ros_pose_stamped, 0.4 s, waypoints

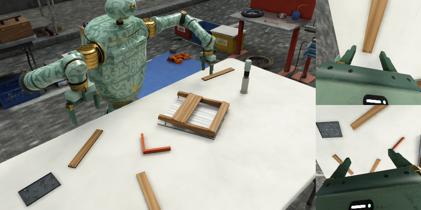R 363 -506 287, 0 0 -100, -1 100 0, 110. L 410 450 63, 0 0 -100, 92 -39 0, 70. Base. Camera 1123 -991 893, -52 64 -57, 80 59 -6
right_pose: {position: {x: 0.3633, y: -0.5057, z: 0.2868}, orientation: {x: 0.007, y: -1.000, z: 0.000, w: 0.001}}
right_gripper: {position: 0.1100}
left_pose: {position: {x: 0.4100, y: 0.4495, z: 0.0625}, orientation: {x: -0.835, y: -0.550, z: -0.003, w: 0.001}}
left_gripper: {position: 0.0695}
base: {forward: 0.0000, left: 0.0000, turn_left: 0.000}

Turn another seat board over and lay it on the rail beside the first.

right_pose: {position: {x: 0.3634, y: -0.5057, z: 0.2867}, orientation: {x: 0.004, y: -1.000, z: 0.000, w: 0.000}}
left_pose: {position: {x: 0.4113, y: 0.4482, z: 0.0534}, orientation: {x: -0.837, y: -0.547, z: -0.002, w: 0.003}}
base: {forward: 0.0002, left: 0.0003, turn_left: 0.000}
